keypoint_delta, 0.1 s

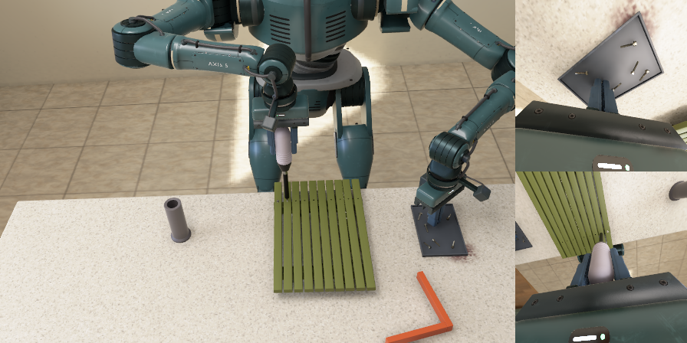R -10 781 887, 0 100 0, -100 0 2, 34. L 320 971 828, 0 100 0, -78 0 -62, 2. Base. Camera 986, -6 69 72, 100 8 0

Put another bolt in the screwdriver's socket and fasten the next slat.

R499502500467500502533500500 L500501500503499503496499497
